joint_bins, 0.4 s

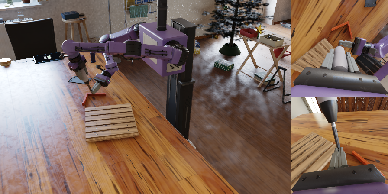R joints 63 42 87 121 -16 60 62, 521 -6 99, 78 44 -44, 50 -87 0, 2. L joints 109 4 64 45 100 116 -62, 576 24 239, -29 -18 -94, -81 -47 34, 37. Torso joints 700. Base. Camera 883 1519 987, -37 -77 -52, -90 43 0

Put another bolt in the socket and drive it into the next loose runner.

127 129 128 128 126 127 129 0 128 128 128 128 128 128 128 74 128 128 128 128
